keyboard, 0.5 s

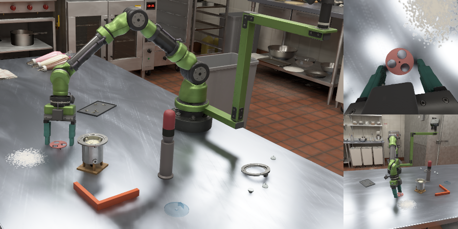R -336 642 1354, 0 98 -20, -100 0 -2, 69. Camera 657, 2 36 93, 100 -6 0

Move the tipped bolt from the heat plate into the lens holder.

> d15 r48 s16 i1 q1 x7
